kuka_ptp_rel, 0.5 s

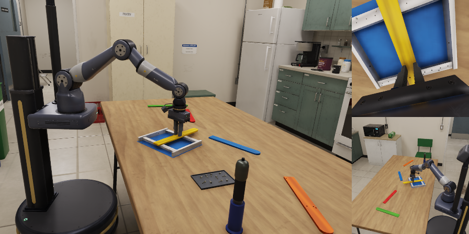R joints 16 67 50 0 64 119, 647 -166 38, -1 0 -100, -71 71 1, 18. Torso joints 472. Base. Camera 574 -1419 522, 5 95 -30, 100 -4 4

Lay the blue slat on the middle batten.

PTP_REL {A1 -0.01, A2 -1.97, A3 -0.23, A4 0.00, A5 2.19, A6 0.01}
GRIP(18.3)
